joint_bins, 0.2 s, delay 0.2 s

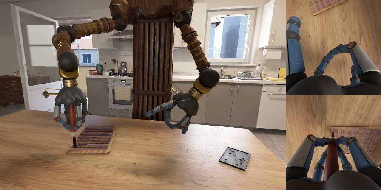R joints 34 73 -108 71 79 -68 -107, 759 -212 126, 0 1 -100, -86 51 1, 22, tips 0 -24 177, 20 -1 178, 2 17 178, -21 2 177. L joints 64 28 -73 90 63 -88 49, 632 197 119, 3 -60 -80, -81 -48 33, 0, tips 0 7 162, 126 0 172, 1 -8 162, -126 0 172. Torso joints 496. Base. Camera 1362 241 408, -96 -21 -20, -22 98 1

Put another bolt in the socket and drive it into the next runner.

128 128 128 128 128 128 128 9 128 128 128 128 128 128 128 128 128 128 128 128 123 127 128 127 136 133 102 0 128 128 128 128 128 128 128 128 128 128 128 128 128 128 128 128
